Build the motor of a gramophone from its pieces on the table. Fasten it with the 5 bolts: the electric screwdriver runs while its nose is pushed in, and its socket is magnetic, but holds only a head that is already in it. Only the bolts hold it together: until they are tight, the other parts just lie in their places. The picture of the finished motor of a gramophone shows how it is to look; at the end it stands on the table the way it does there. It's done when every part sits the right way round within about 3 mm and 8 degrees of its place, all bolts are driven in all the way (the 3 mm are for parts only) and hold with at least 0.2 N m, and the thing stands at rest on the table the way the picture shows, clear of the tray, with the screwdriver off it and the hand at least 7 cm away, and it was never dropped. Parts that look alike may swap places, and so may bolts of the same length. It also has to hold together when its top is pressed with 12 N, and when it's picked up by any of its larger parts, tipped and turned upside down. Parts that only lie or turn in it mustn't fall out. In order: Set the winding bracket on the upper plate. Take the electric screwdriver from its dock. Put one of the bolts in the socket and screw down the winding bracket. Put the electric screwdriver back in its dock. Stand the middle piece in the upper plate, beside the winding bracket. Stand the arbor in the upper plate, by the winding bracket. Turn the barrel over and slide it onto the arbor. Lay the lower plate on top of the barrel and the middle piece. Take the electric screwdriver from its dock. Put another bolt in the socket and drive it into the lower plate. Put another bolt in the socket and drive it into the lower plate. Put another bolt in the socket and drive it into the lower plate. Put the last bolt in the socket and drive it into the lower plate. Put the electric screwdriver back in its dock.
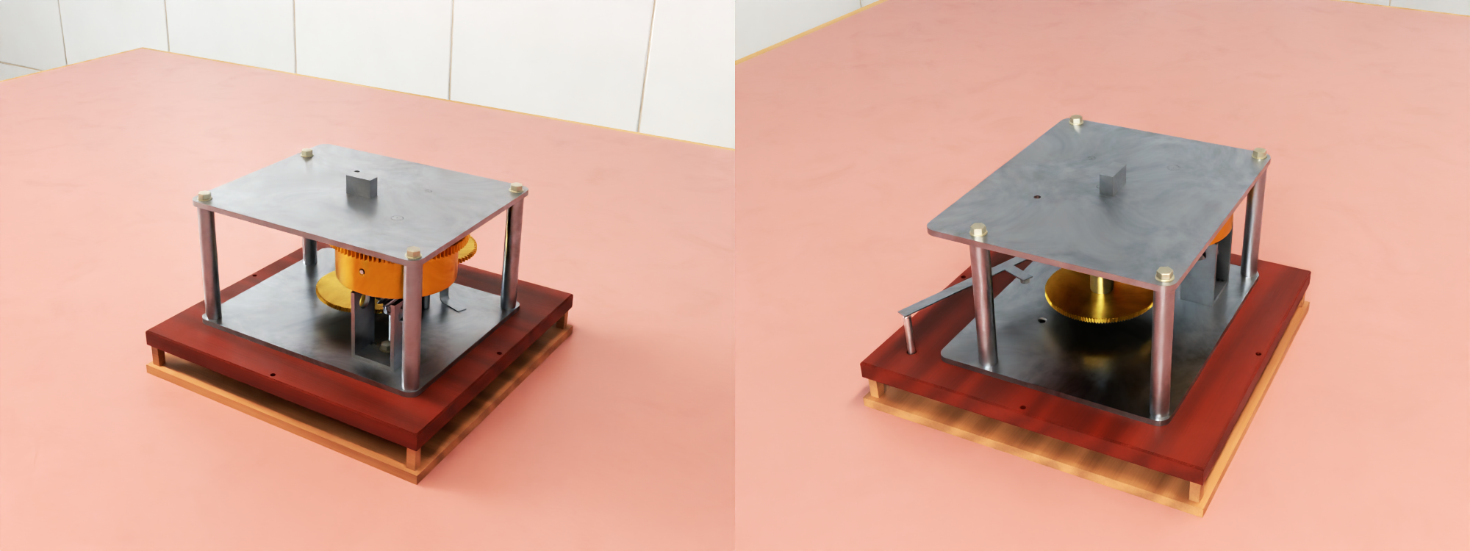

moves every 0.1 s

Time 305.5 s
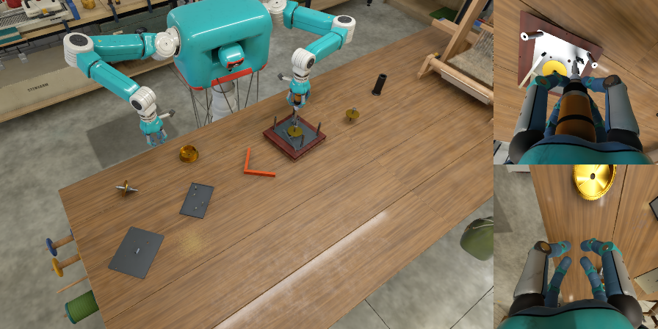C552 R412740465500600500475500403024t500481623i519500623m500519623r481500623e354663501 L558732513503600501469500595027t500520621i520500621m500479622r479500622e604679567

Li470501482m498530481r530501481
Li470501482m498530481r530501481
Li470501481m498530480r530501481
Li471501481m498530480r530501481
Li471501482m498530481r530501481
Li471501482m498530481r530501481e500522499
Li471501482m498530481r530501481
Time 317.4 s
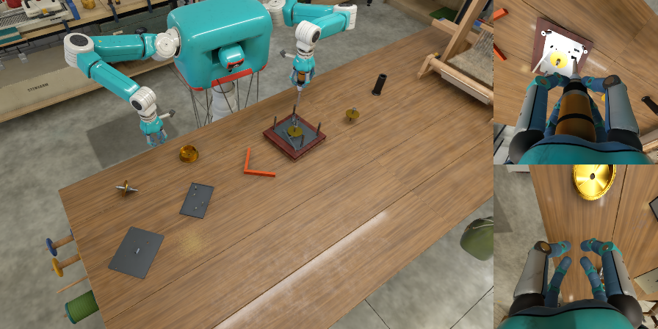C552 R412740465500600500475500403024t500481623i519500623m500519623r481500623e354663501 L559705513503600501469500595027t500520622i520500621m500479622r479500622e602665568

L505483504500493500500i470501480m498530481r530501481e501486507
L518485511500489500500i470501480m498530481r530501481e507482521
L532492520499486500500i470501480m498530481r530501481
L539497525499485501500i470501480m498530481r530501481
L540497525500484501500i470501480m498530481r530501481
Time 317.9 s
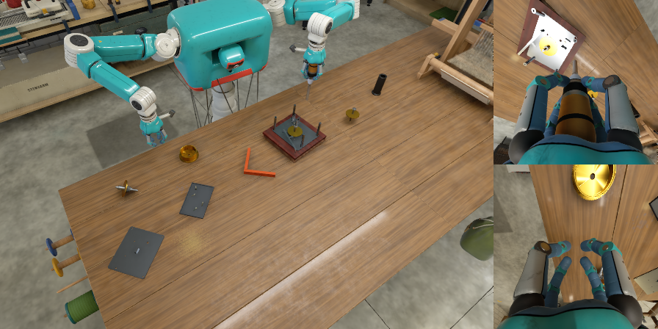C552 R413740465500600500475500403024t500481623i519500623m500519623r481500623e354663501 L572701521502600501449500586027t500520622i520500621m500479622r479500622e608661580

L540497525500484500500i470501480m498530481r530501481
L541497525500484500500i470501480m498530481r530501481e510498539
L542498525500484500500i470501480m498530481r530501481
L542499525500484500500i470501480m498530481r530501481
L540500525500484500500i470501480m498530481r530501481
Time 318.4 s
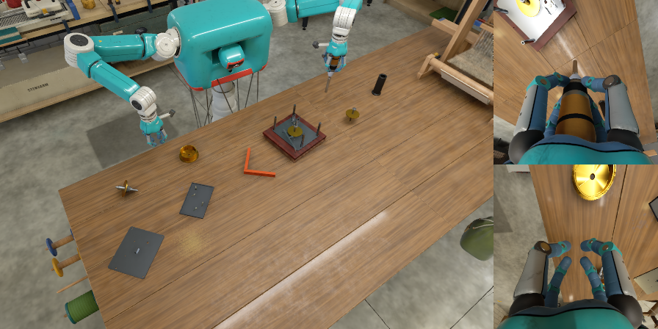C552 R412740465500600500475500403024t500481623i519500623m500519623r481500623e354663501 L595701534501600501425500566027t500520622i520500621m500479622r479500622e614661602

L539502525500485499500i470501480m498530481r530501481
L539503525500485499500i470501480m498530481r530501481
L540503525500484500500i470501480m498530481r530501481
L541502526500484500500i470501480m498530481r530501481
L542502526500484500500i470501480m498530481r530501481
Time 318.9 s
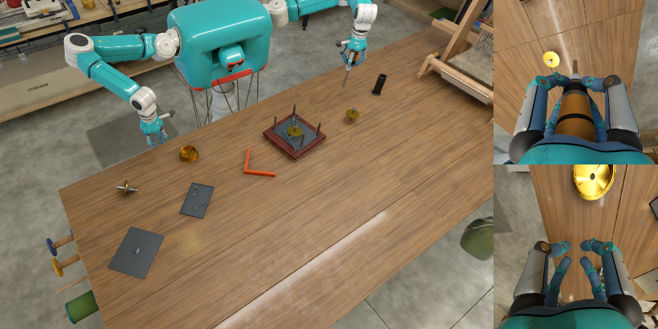C552 R412740465500600500475500403024t500481623i519500623m500519623r481500623e354663501 L615704546501600501410500544027t500520622i520500621m500479622r479500622e614662618

L542501525500484500500i470501480m498530481r530501481
L542501524500485500500i470501480m498530481r530501481
L541501524500485499500t500481489i470501480m498530481r530501481
L540501524500484499500i470501480m498530481r530501481e497498509
L538501524500484500500i470501480m498530481r530501481
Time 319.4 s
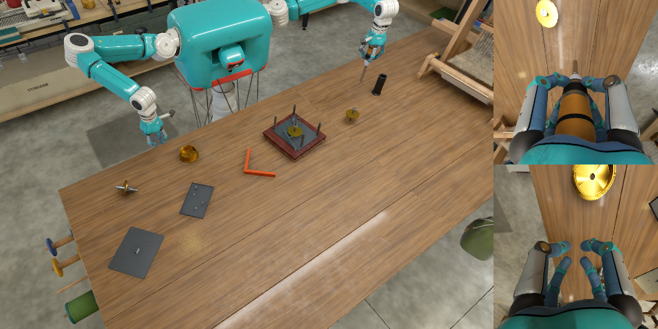C552 R412740465500600500475500403024t500481623i519500623m500519623r481500623e354663501 L641706560500600501401500512027t500520621i520500621m500479622r479500622e613662625

L538501524500484500500i470501480m498530481r530501481
L538504524501484500500i470501480m498530481r530501481
L539505524500484499500i470501480m498530481r530501481
L538504523500485499500i470501480m498530481r530501481
L537502523500486500500i470501480m498530481r530501481
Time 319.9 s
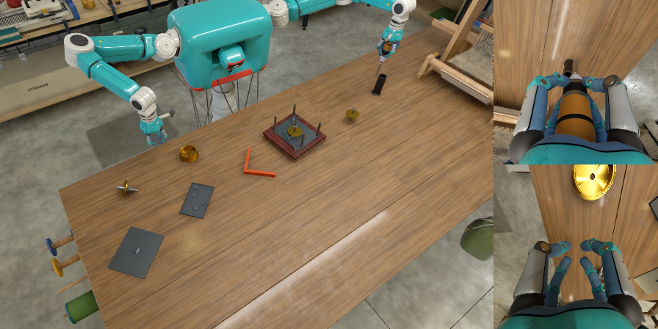C552 R412740465500600500475500403024t500481623i519500623m500519623r481500623e354663501 L663710573499600501402500481027t500520621i520500621m500479622r479500622e614664624

L529501518500489500500i470501480m499530481r530501481
L520500513501492499500i470501480m499530481r530501481
L510498507501496499500i470501480m499530481r530501481
Li470501480m499530481r530501481
Li470501480m499530481r530501481
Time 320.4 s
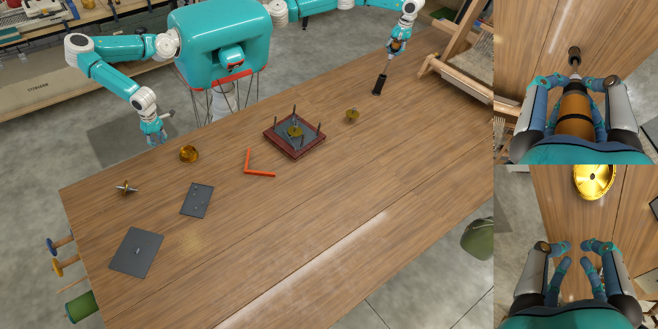C552 R412740465500600500475500403024t500481623i519500623m500519623r481500623e354663501 L673711578499600502405500469027t500520621i520500621m500479622r479500622e615666619

Li470501480m499530481r530501481
Li470501480m499530481r530501481
Li470501480m499530481r530501481
Li470501480m499530481r530501481
Li470501480m499530481r530501481
Li470501480m499530481r530501481
Li470501480m499530481r530501481
Li470501480m499530481r530501481
Li470501480m499530481r530501481
Li470501480m499530481r530501481
Lm499530481r530501481
Lm499530481r530501481
Lm499530481
Lm499530481
Lm499530481
Lm499530481
Lt500481490m499530481
Lm499530481
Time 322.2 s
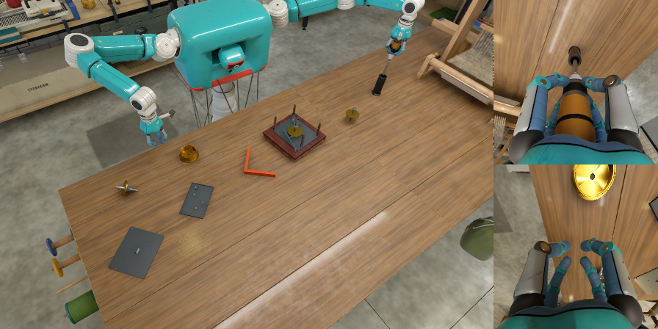C552 R412740465500600500475500403024t500481623i519500623m500519623r481500623e354663501 L673711578499600502405500469027t500520621i520500621m500479622r479500622e615666619

Lm499530481
L501503501m499530481
L502511502m499530481
L502520502m499530481
L501526502m499530481
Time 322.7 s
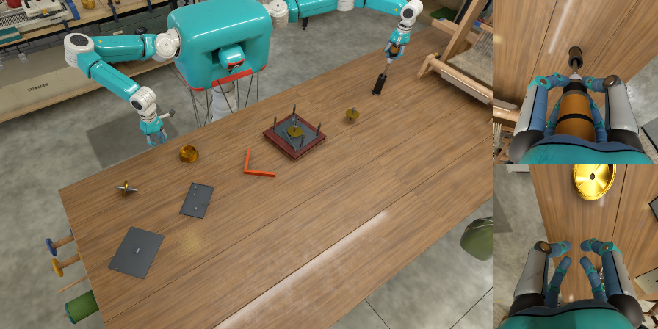C552 R413740465500600500475500403024t500481623i519500623m500519623r481500623e354663501 L674717579499600502405500469027t500520622i520500621m500479622r479500622e615668620

L500529501m499530481
L499530501m499530481
L499528500m499530481
L499524500m499530481
L499516500m499530481
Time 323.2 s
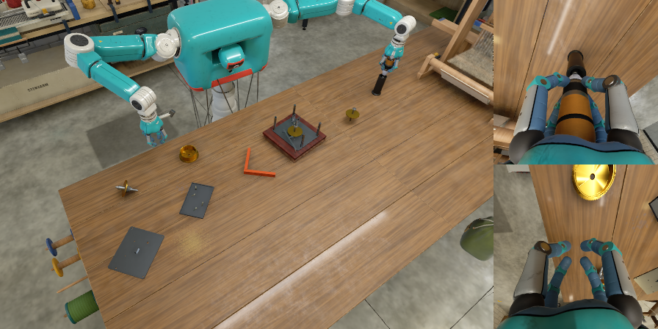C552 R413740465500600500475500403024t500481623i519500623m500519623r481500623e354663501 L674734579499600502405500469027t500520622i520500621m500479622r479500622e616674621

L499509500m499530481
L499505501m499530481
L499505501m499530481
L500505501m499529482
Lm499529482
Lm499529482
Lm499529482
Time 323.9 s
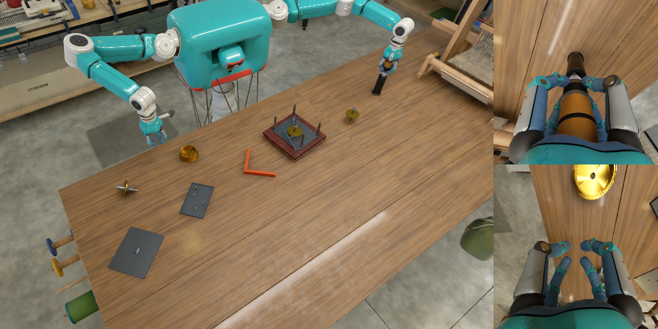C552 R412740465501600500475500403024t500481623i519500623m500519623r481500623e354663501 L673736579500600502405501469027t500520622i520500621m500480621r479500622e616675621

Lt500481489m499529482
Lm499529482
Lm499529482
Lm499529483
Lm499529483
L500506501t500484492i475500486m499524487r525500486
Lt500494497i490500496m500510496r510500496
Lt500501500i501500500m500500501r499500500
Lt500502500i502500500m500499500r498500500
Lt500502500m500498500
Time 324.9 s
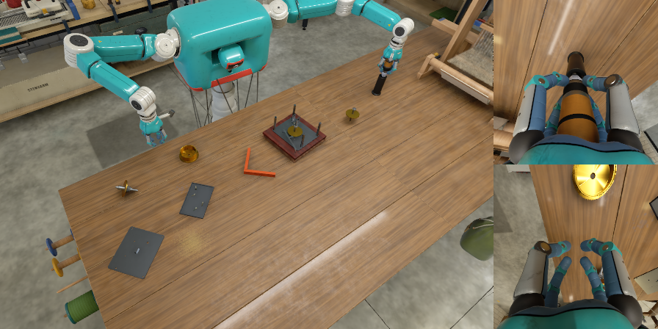C552 R412740465500600500475500403024t500481623i519500623m500519623r481500623e354663501 L673737579500600502405501469032t500523622i522500621m500477622r477500622e616675621

hold
Lt500503500i502500500m500498500r498500500
L500505502t500510501i511500501m500489501r488500501
L501505502i513500502m500488501r487500501
Lt500508501i509500502m500491501r491500501
hold
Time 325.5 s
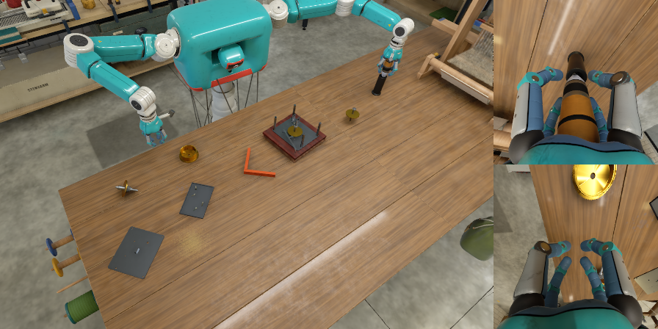C552 R412740465501600500475500403024t500481623i519500623m500519623r481500623e354663501 L674737579500600501405500469052t500533623i533500623m500467623r466500623e616675621

Li501500500
Lt500504500i503500500m500497500r497500500
Lt500508500i507500500m500493500r493500500
Lt500507500i507500500m500493500
hold
hold
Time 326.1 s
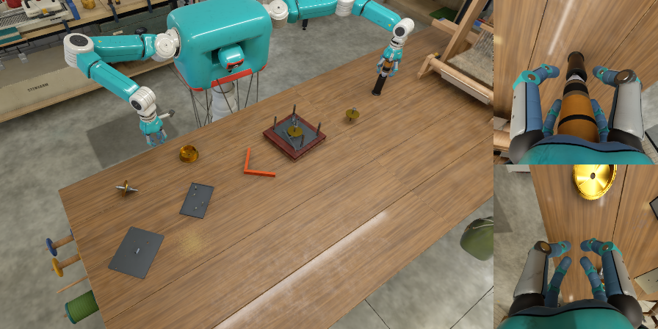C552 R412740465500600500475500403024t500481623i519500623m500519623r481500623e354663501 L674737579500600501405500469069t500541623i541500623m500459623r459500623e616675621

hold
L500504502
L500496502500500501500
L501485502499500500500
L502472502e498487501
L501461501498500500500
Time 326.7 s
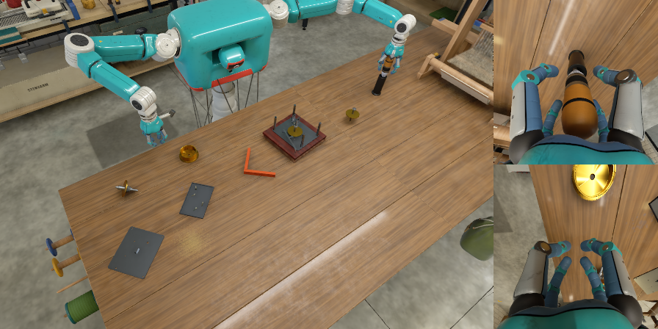C552 R413740465500600500475500403024t500481623i519500623m500519623r481500623e354663501 L674733579500600501405500469069t500542623i541500623m500459623r459500623e616672622

L500458501
L499460502
L499468501
L499478501
L500488501
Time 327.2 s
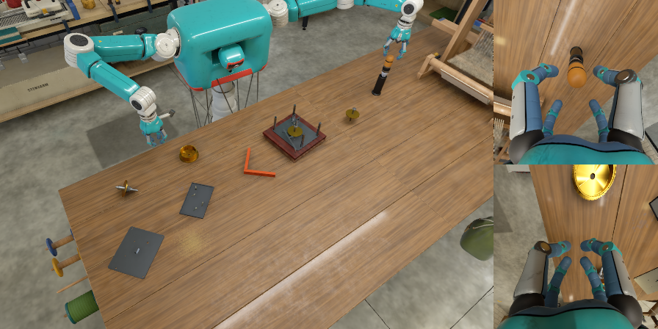C552 R412740465500600500475500403024t500481623i519500623m500519623r481500623e354663501 L674713580500600499405500469069t500542623i541500623m500459623r459500623e615667621

hold
hold
hold
hold
hold
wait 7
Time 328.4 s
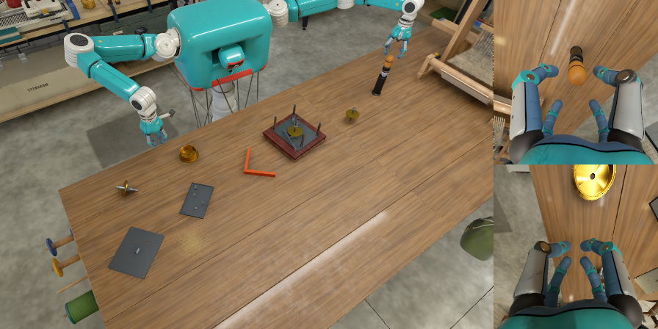C552 R412740465500600500475500403024t500481623i519500623m500519623r481500623e354663501 L674712580500600499405499469069t500542623i541500623m500459623r459500623e615666621

hold
hold
hold
hold
hold
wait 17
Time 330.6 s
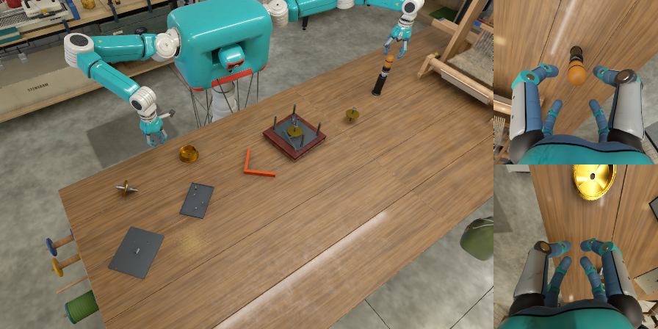C552 R412740465500600500475500403024t500481623i519500623m500519623r481500623e354663501 L674712580500600499405499469069t500542623i541500623m500459623r459500623e615666621

hold
hold
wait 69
Lt500499500i499500500m500501500r501500500
L498494499500501500500
L496486496500504500500
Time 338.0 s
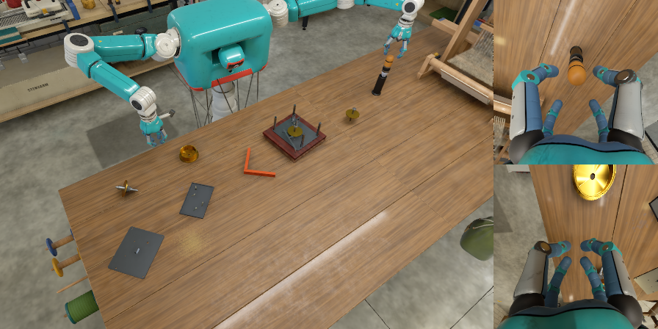C552 R412740465500600500475500403024t500481623i519500623m500519623r481500623e354663501 L674711579500600499405499469069t500541623i541500623m500459623r459500623e615666620

L488486486500507499500t500497500i495500500m500504500r505500500
L477494473500509499500t500490498i485500497m500515497r515500497
L471499467500510500500t500483496i476500493m500524494r524500493
L469500465500511501500t500476492i467500486m500533487r533500486
L468500463500512500500t500486496i482500494m500518494r518500494
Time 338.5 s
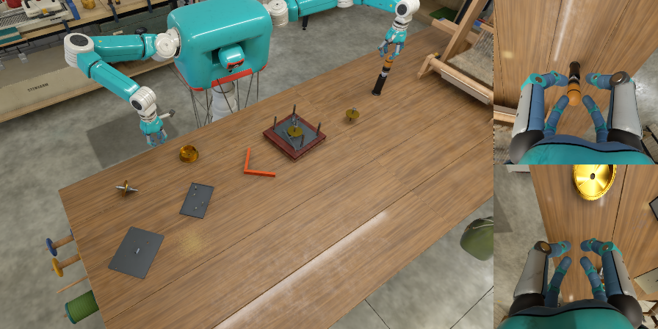C552 R412740465500600500475500403024t500481623i519500623m500519623r481500623e354663501 L662709565500600500401500486030t500524619i519500617m500481618r481500617e614665620

L467501462500512500500t500507504i513500506m500488506r487500506
L467506463500512500500m500480509
L469513464500512501500t500509505i515500507m500485507r485500507
L472521467500512501500i506500502r494500502e502505483
L473529469499512500500i500500501r500500501
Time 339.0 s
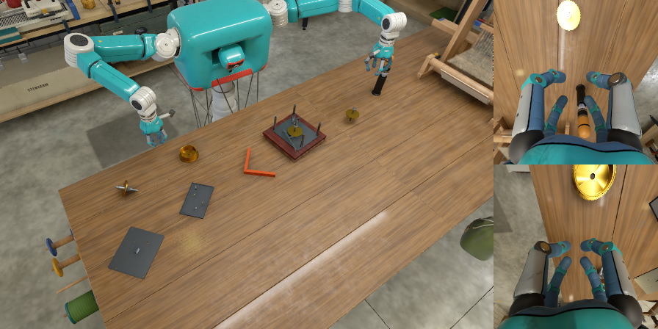C552 R412740465500600500475500403024t500481623i519500623m500519623r481500623e354663501 L644715545500600500400500510044t500529623i529500623m500472623r471500623e616667612

L475532471499512500500t500497499i496500499m500504499r504500499
L477532474500512500500t500491497i487500496m500513496r513500496
L479531475500512500500t500485494i479500491m500521491r521500491
L479531477500510500500t500479490i472500484m500529484r529500484
L483525482500508500500t500488495i484500492m500516492r516500492
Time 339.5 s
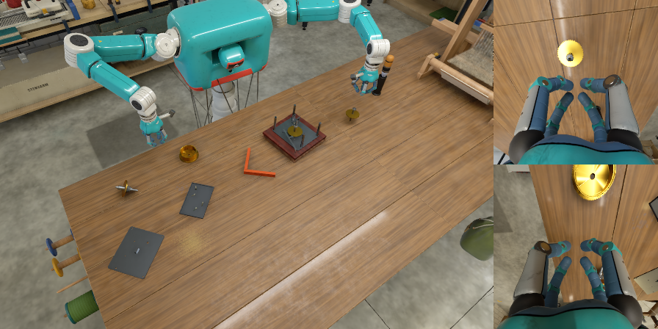C552 R412740465500600500475500403024t500481623i519500623m500519623r481500623e354663501 L631734530500600500405500531010t500514618i510500615m500491616r491500616e616674601

L488515487499506500500t500509506i514500508m500486508r486500508
L493506493t500514508m500483509
L497501498500501500500r484500507
hold
hold
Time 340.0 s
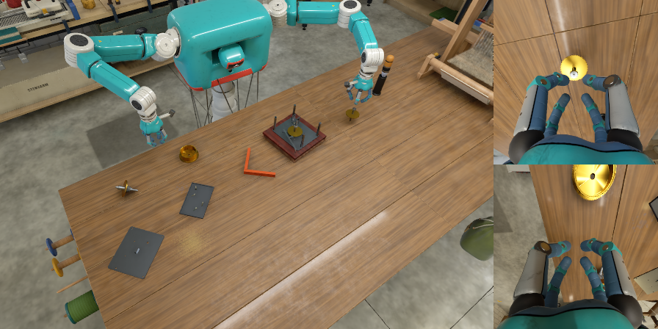C552 R412740465500600500475500403024t500481623i519500623m500519623r481500623e354663501 L628739527500600500407500537031t500523623i522500623m500478623r478500623e616677598

hold
Li501500500
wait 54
L500500500
L500508500
L500517500
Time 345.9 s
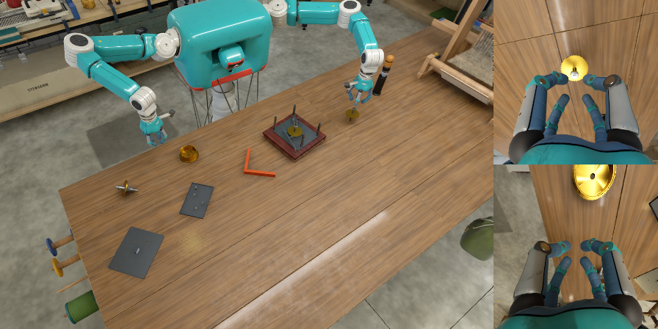C552 R412740465500600500475500403024t500481623i519500623m500519623r481500623e354663501 L628740527500600500407500537034t500524623i524500623m500476623r476500623e616678598

L500522500
L500523500
L500518500
L500510500
L500504501
